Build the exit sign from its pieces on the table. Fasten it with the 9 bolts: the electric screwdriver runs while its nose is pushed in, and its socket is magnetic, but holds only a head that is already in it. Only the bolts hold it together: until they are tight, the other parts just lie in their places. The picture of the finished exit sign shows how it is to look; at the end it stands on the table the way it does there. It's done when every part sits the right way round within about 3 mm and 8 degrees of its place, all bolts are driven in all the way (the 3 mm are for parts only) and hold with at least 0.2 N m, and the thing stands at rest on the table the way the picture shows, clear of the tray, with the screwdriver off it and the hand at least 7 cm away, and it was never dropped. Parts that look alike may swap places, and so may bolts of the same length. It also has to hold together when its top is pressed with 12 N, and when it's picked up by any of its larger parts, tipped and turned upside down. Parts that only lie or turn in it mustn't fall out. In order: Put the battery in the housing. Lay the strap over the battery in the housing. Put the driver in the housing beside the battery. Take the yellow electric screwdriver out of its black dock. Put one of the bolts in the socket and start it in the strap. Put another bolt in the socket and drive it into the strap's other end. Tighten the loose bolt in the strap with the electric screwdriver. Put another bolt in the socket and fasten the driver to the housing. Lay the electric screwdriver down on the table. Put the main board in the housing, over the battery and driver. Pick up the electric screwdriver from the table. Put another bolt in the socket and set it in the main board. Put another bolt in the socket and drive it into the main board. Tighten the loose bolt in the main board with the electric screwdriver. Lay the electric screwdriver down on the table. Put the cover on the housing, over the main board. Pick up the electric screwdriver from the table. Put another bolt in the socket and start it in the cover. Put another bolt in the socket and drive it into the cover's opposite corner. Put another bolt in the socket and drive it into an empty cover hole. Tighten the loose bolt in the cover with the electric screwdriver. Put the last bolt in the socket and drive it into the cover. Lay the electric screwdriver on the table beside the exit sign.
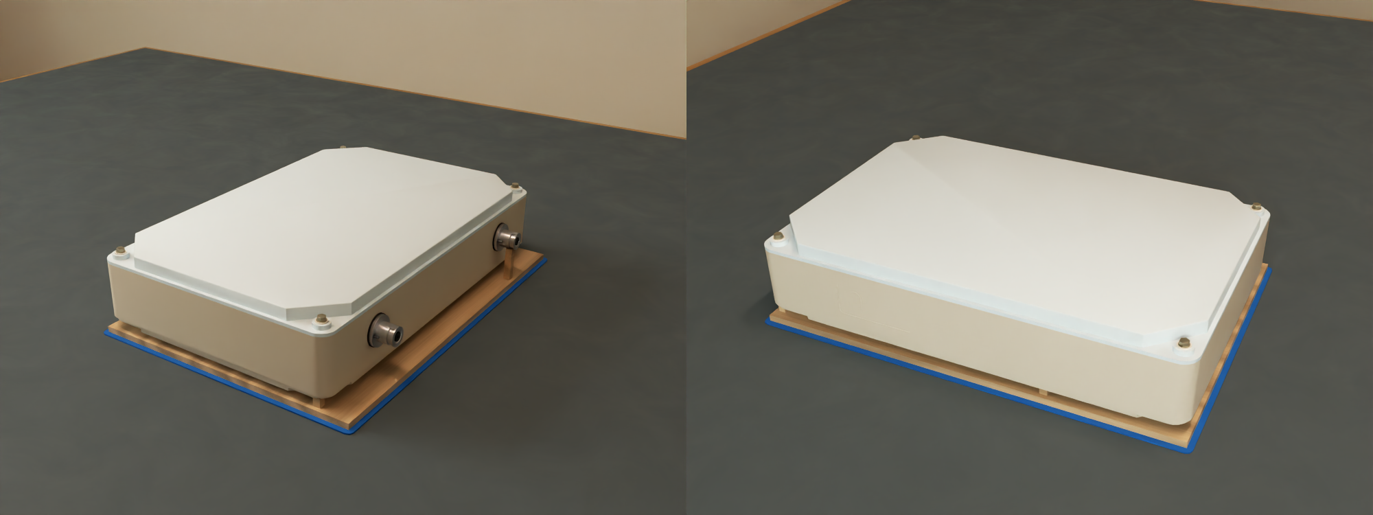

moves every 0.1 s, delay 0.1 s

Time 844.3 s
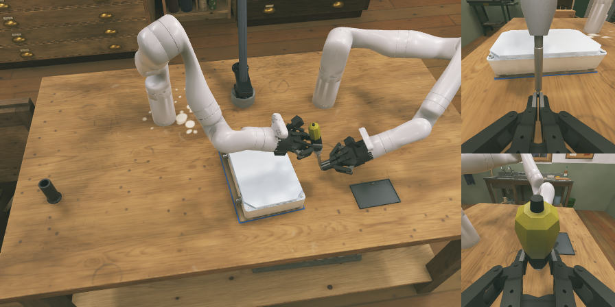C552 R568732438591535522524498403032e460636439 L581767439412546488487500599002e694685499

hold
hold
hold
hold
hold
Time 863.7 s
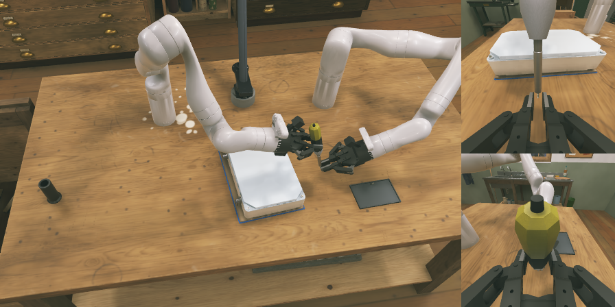C552 R568733438591536521524498403032e461636439 L581767439412545488487500599021e694685499

hold
hold
R499497500 L501500500
R497490499 L508497501500500499500
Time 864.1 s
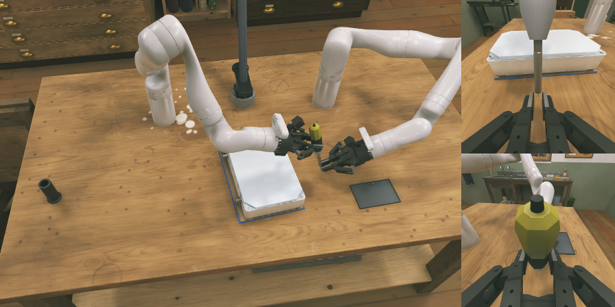C552 R568732438591536521524498403032e461636439 L581767439412545488487500599013e694685499

R493481498500500501500 L517494501501500497500
R485469493500500502500 L525495498502500491504
R478463487499500504500 L526499497503500486500
R472466479499500505500 L525501495503500483500e473444490
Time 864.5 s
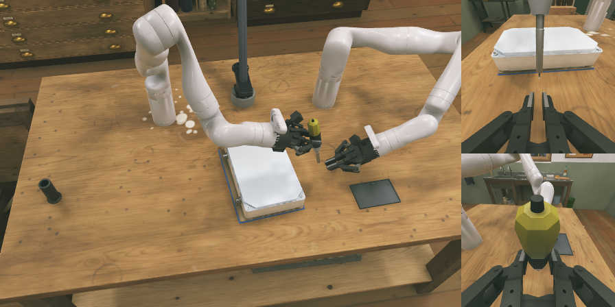C552 R565725437591537521524498403032e457630444 L588765439415551489487500599013e693677501

R468475475499499505500 L523502494503500482496
R462487470499500505500 L524502493503500481500
R459495468499500505500 L524502494503500481500
R458500468500500505500 L524501494503500482500
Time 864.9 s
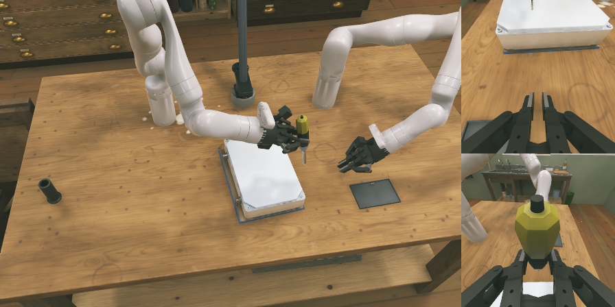C552 R551714427587544520524498403032e448622453 L598766437430571491486499599014e680655497

R458501467500500505500 L524501494503499482500
R458501466499500505500 L525501493503499482500
R458501465499500505500 L524501493503500481500
R458503466499500505500 L524502494503500481500
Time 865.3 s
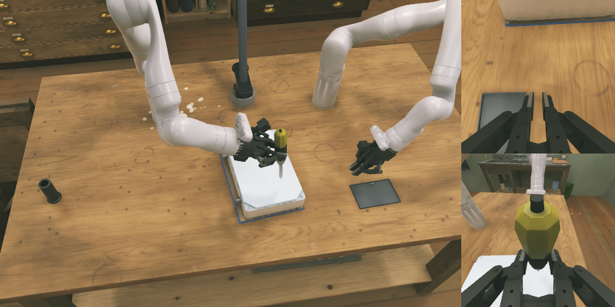C552 R533714414584551520524499403032e443622452 L609767434451587494485498599014e665639492

R461506468500500505500 L523502494503499481500
R468512474500500505500 L524502494503499482500
R475516480499500504500 L524501494503500482500
R486517487 L524502495503500481500
